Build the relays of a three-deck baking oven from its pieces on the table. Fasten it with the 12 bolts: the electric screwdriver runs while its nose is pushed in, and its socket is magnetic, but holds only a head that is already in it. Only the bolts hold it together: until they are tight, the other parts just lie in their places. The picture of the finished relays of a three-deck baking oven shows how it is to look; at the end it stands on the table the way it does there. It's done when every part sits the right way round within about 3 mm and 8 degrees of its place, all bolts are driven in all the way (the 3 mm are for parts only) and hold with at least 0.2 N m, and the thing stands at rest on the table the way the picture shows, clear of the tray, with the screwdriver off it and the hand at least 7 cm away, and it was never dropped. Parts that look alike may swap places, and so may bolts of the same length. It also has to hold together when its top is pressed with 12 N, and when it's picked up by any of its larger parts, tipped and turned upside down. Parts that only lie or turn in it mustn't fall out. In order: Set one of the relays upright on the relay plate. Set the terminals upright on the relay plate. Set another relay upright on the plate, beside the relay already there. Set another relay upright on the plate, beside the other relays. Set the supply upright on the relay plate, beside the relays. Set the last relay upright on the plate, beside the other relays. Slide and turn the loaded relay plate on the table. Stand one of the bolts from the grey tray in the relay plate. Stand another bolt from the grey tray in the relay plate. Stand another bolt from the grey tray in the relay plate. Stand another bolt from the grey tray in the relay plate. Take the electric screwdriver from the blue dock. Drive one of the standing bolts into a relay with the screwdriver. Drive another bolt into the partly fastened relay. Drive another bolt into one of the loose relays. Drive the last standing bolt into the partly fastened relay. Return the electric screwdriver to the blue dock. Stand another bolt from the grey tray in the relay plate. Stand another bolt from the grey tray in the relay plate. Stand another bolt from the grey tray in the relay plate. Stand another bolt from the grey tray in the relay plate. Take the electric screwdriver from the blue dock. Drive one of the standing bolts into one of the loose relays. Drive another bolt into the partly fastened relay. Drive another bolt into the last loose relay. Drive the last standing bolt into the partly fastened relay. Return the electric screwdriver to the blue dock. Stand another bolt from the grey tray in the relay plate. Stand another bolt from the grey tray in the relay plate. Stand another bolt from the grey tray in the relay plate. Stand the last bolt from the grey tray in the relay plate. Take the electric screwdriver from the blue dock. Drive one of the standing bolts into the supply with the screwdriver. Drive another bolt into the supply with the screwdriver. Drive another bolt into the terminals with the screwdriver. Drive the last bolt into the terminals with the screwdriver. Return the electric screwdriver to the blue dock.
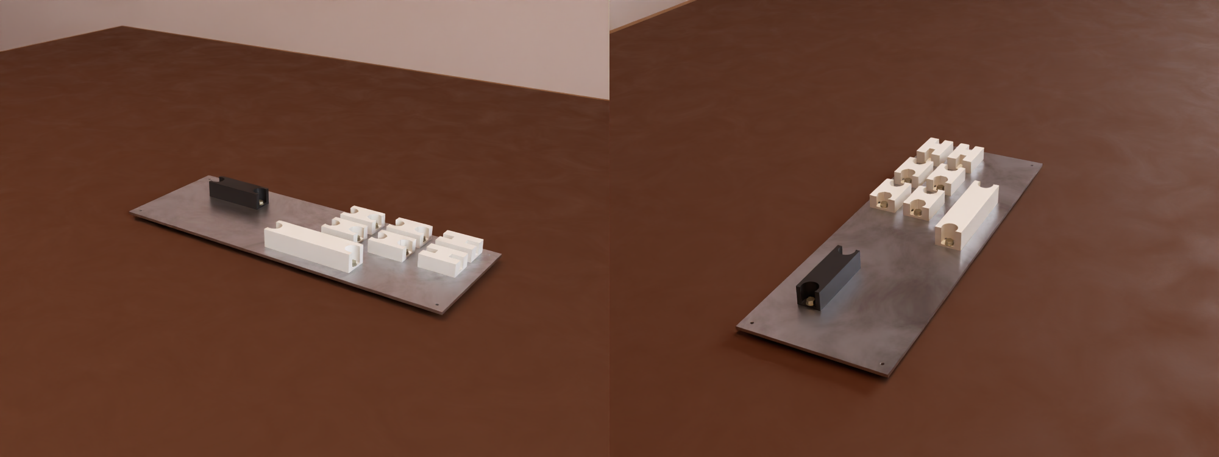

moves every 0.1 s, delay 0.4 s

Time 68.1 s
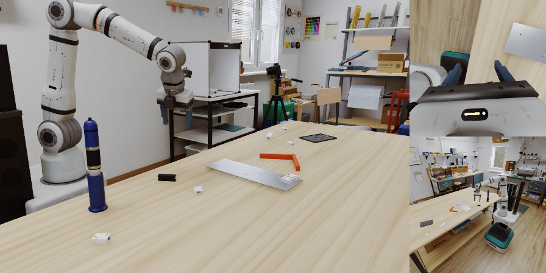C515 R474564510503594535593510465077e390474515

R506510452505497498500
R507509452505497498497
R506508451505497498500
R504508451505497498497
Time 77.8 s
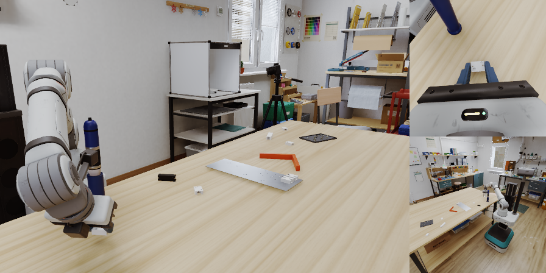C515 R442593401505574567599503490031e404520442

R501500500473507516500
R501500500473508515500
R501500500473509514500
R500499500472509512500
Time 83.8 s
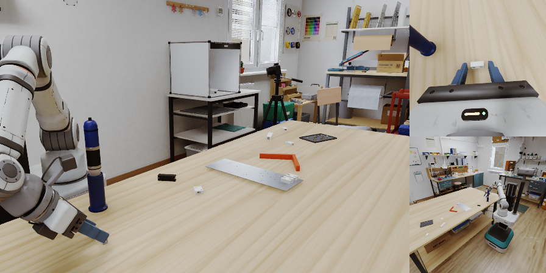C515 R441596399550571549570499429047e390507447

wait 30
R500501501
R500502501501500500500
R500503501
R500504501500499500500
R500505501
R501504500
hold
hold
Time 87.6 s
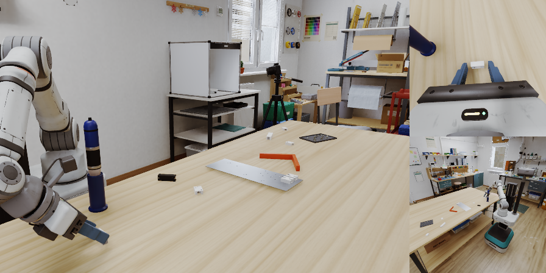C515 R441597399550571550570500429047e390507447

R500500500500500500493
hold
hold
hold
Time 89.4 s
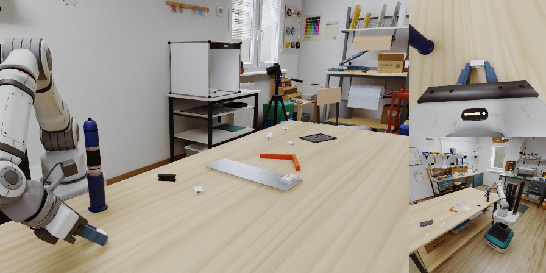C515 R441598399550571550571500430031e391508446

R500492501
R501487502501501501500
R504484504502503502500
R512484509504506504500
R520486515507510507500
R530491521511515511500
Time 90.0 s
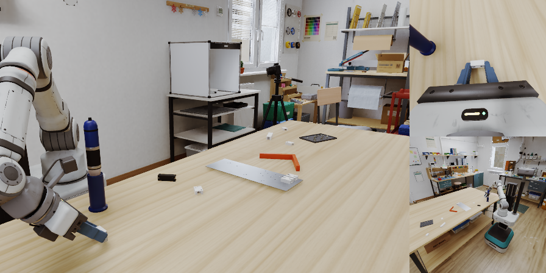C515 R441596399550571550571500430031e391507447

R536494525514519514500
R539499529515521515500
R539500531515521515500
R539499533516522516500
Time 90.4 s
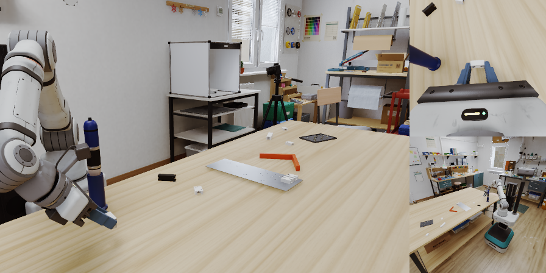C515 R447590404550571550562511422031e392503451

R539497533516522516500
R538496532515522516500
R538496532515522516500
R539498532516522516500
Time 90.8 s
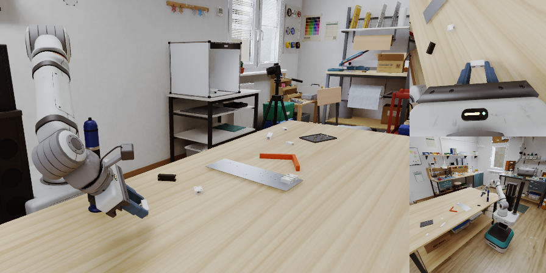C515 R463589416550570551531540414031e399500457

R540498531516522516500
R541498530516522516500
R542498530515522516500
R542499530515522516500
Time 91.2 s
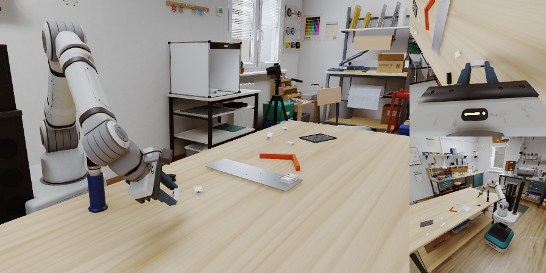C515 R480588430549571551492562422031e406497464

R541500531515522516500
R540500531516523516500
R540500531516523516500
R540499531515522516500
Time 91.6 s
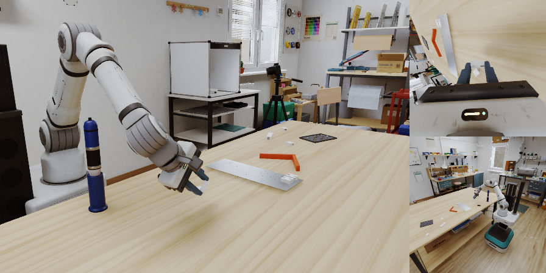C515 R498588442549571551455571446031e414498470

R540499531515522516500
R539499531515522516500
R539500532516522516500
R540499532515522516500
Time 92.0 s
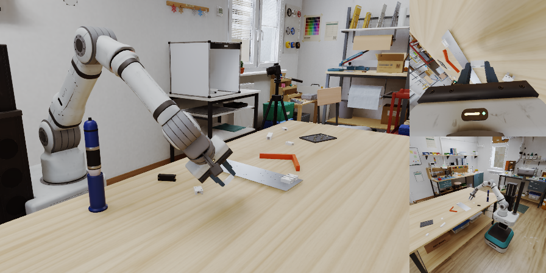C515 R515588455549570552426565481031e423500476

R541498532515522517500
R542497530515523517500
R540498529515522516500
R535500528514520514500
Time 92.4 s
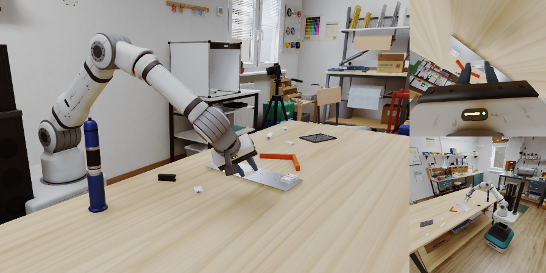C515 R532588468548570552413545520031e432503481

R529504525512517512500
R521508518508513509500
R514510512505508505500
R506508506503504502500
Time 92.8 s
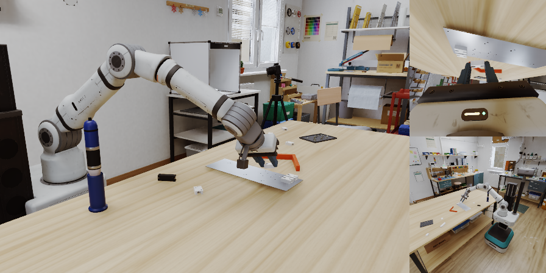C515 R549587481547571552417516553031e441510486

R502506502
hold
hold
hold
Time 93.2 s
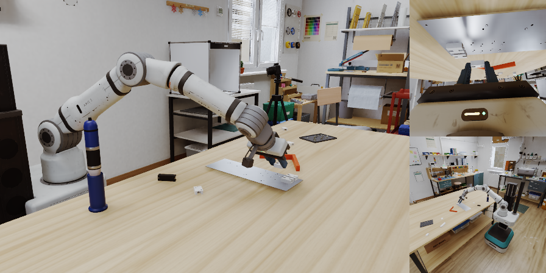C515 R557590488548570552426501567031e447516489

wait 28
R499501500
R499502500
R498503500
R497504500501499500500
R498504499
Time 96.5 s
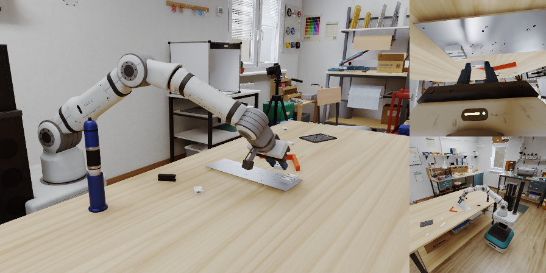C515 R557591488548570553426500567031e448517489

R499506499
R500506500
R500507500
R501507500
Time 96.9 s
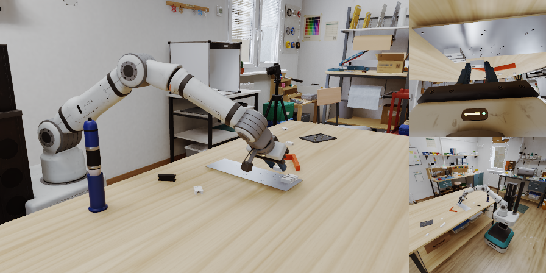C515 R556593488548570553426500567031e448517489

R501506500
R501505501
R500504500
R500500500
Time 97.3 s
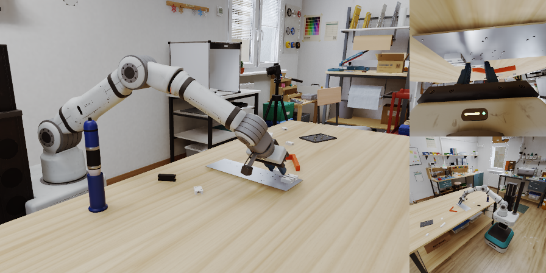C515 R556595488548570554425500567031e448518489

hold
hold
hold
hold
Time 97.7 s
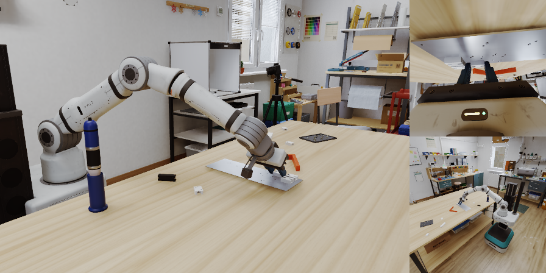C515 R556597488548569554425500567031e449519488

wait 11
R500500501500500500515
R500500501500500500503
R500499501
R500497500
R500495500
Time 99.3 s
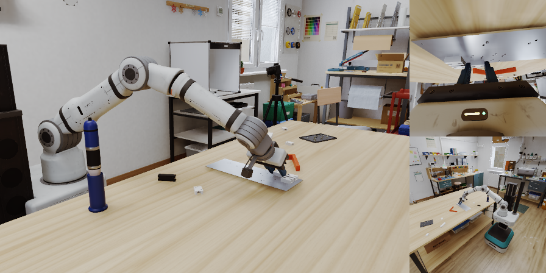C515 R556597488548570554425500567031e449519488

R499491500
R499488500
R499486499
R500488499
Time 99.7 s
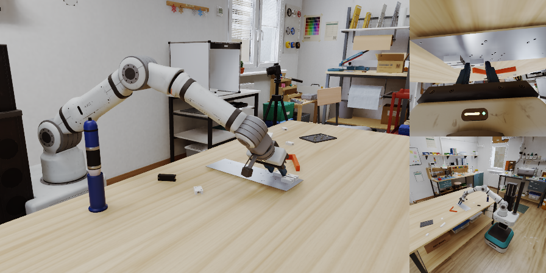C515 R556596488548570554425500567034e449518489

R500491499
R499494500
hold
R500499500
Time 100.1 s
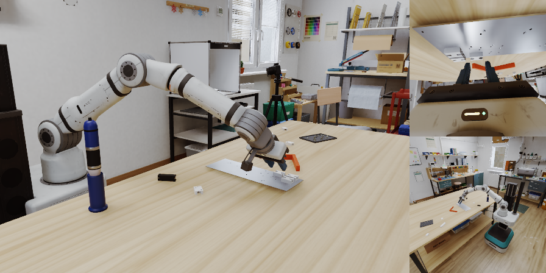C515 R556591488548570554426500567034e448516489

hold
hold
hold
hold
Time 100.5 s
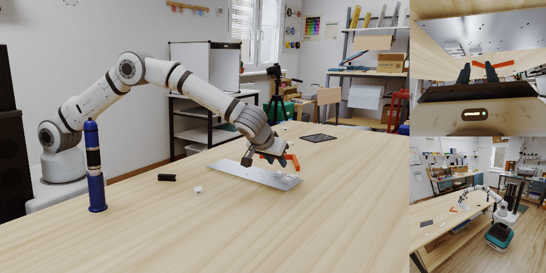C515 R556589488548570554425500567034e447515489

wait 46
R500500500500500500505
R498498500499500500500
R495497500498500501507
R487495501495499501500
R478495501490498502504
R465494501484497504500
R455496500479496506505
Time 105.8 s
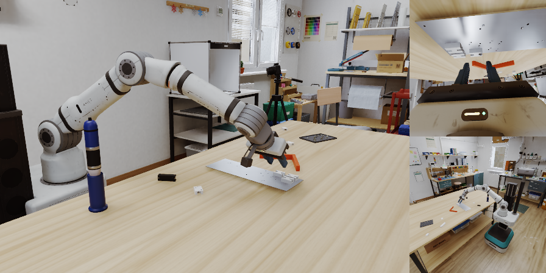C515 R555589488548570553425500567041e447515489

R449497499476495507500
R447498499475495508504
R446500498475494508500
R447501498475494509505
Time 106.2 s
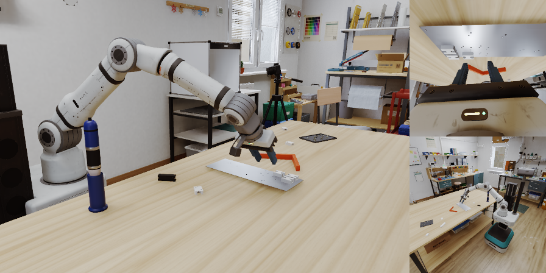C515 R544587488543580542423508564049e440506493

R447501498475494510500
R447500498475494511504
R446500498475493512500
R446501498476494513504
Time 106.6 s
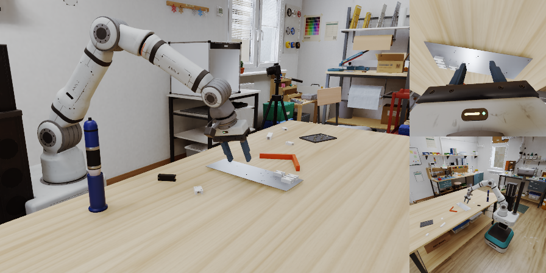C515 R522586488532594514417520552058e426491503

R446501498476494513500
R447500498476494513505
R448499497476494514500
R449499496477495515500
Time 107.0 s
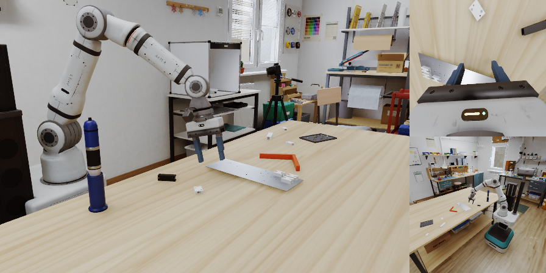C515 R500587487517597482410523536066e413482512

R450502496479496514500
R453505497481497513500
R463508498486498511500
R474510499490498508500
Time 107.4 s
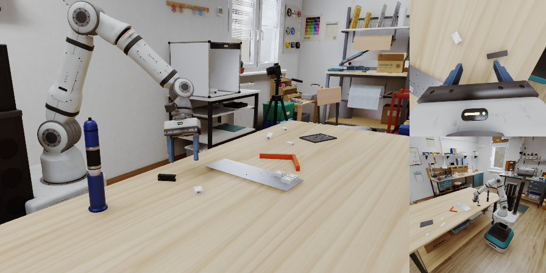C515 R478587487502587452403514521072e404478518

R485510499
R494508500498500502500
R498505500
hold
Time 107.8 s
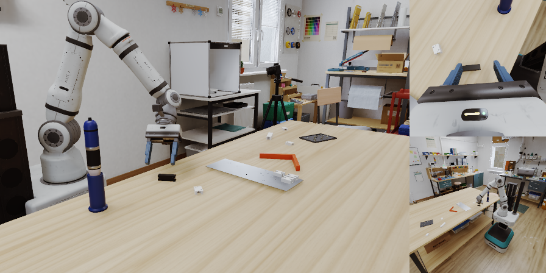C515 R461589486492573433401502515072e402477522

hold
hold
hold
hold
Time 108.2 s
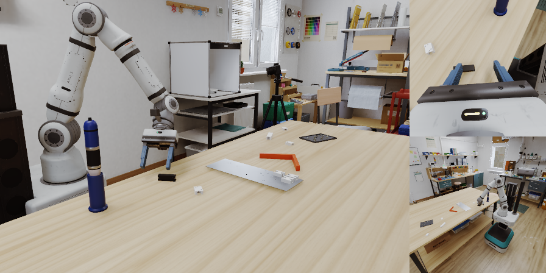C515 R458592486490571430401500514072e405478523

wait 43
R502500500
R505500500
R510501499
R515502497
R518504496
R517505497
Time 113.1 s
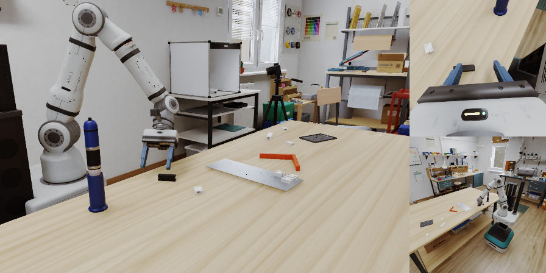C515 R458592486490571430401500514072e405478523

R513507498
R508509499
R503510499
R500509500
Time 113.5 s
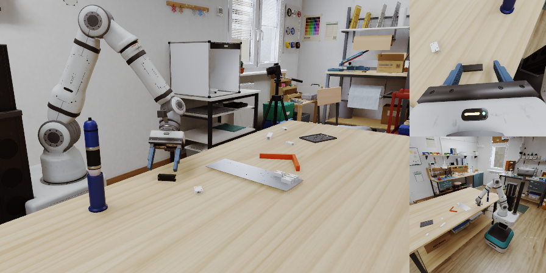C515 R465594485490571430401500514072e410480523

R499507500
R500505500
hold
hold
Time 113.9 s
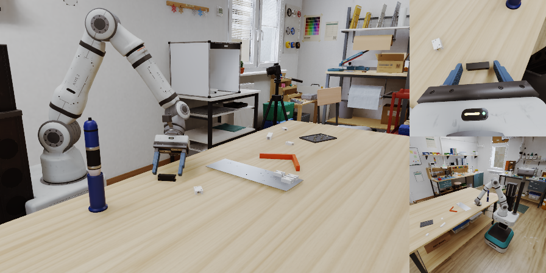C515 R467597484490571430401500514072e415483523

R500500500500500500493
hold
hold
R500500500500500500493
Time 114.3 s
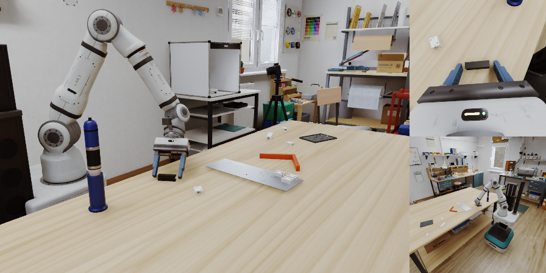C515 R467599484490571430401500514072e417483523

hold
R500500500500500500493
hold
hold
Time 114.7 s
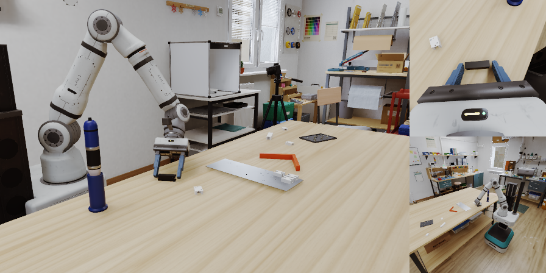C515 R467599484490571430401500514060e417483523

hold
R500500500500500500493
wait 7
R500499500
R500496500
R500492501
R501487501500499501500
R504482502500497503500
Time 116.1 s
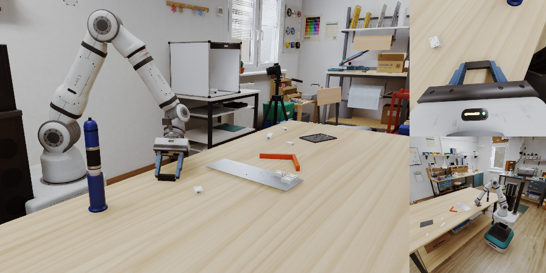C515 R467599484490571430401500514055e417483523

R507480504501494508500
R511480506503490513500
R517482509504485519500
R522484512505482524500
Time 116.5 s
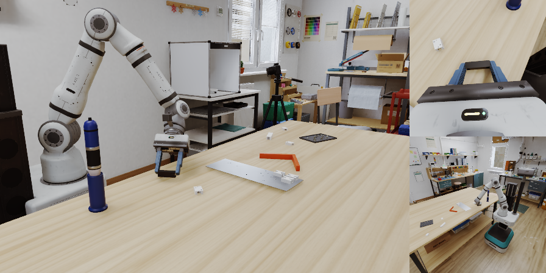C515 R468595484490571430401499513055e414482523

R524487514507480526500
R525488514508479527500
R524491514508478527500
R525494515509478526500
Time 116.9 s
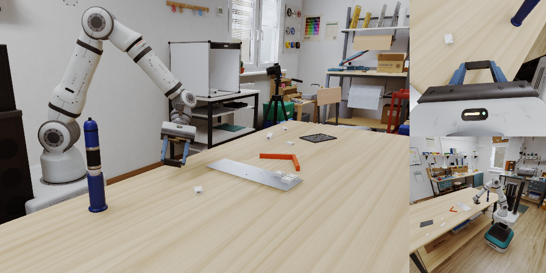C515 R473587488487572431403477495055e412481523

R525496515509478526500
R526497514510478526500
R527499513511477526500
R527499513511477525500
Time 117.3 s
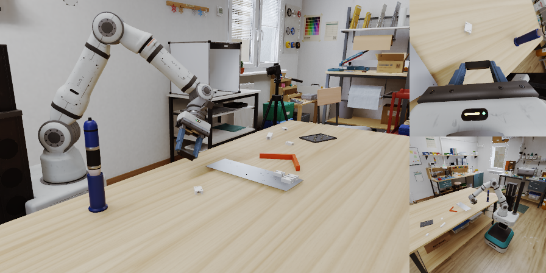C515 R484583494479573435425445463055e419485525

R526499513511478525500
R525499513512478525500
R524499512513478525500
R524499512514478524500
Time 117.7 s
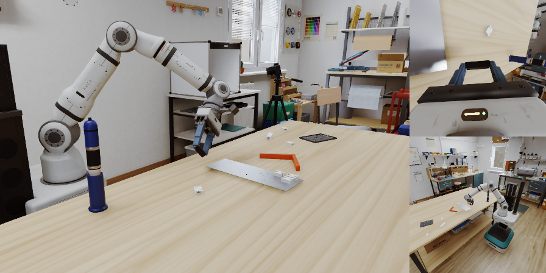C515 R495582499472574438465432435055e429491527

R524502513514478524500
R523505513514478523500
R523508514515478523500
R523511514515478523500
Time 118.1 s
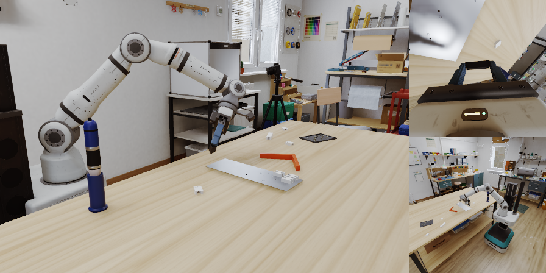C515 R505581505465573442512442419055e440500529

R520513513514480521500
R517514511512484517500
R512514507509488512500
R508514504506492508500
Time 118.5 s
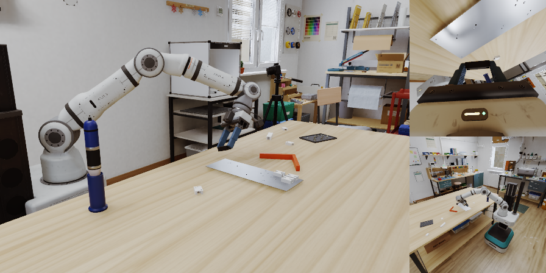C515 R515583511458573446553471420055e450512531

R504511502503496504500
R502507500
R501504500
hold
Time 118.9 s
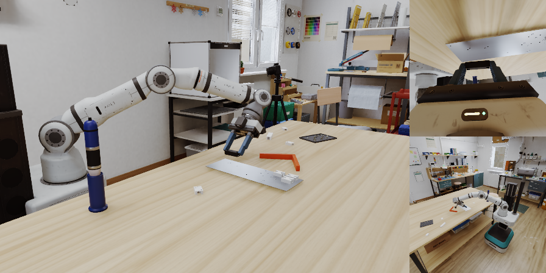C515 R522589515453571448573497431055e459526533

R500500500
hold
hold
hold
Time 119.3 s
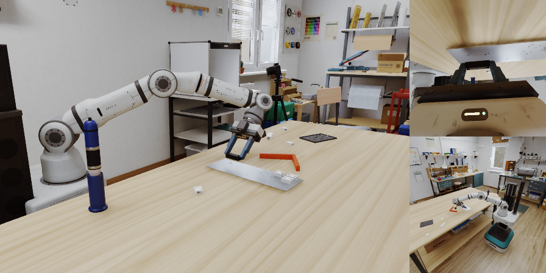C515 R522592515453571448574500433055e460529533

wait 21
R500501500
R501503499
R502504498499500501500
R502505498
R501506499
R500505499
R500505500
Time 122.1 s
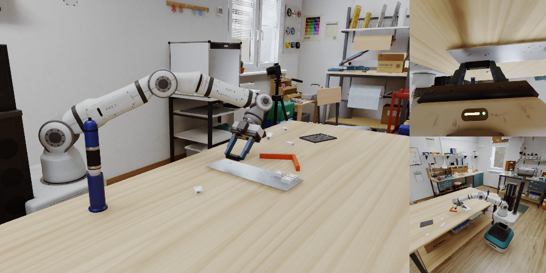C515 R523593515453571448574500433055e461530533

R500505500
R499505500
R499505499
R500504499
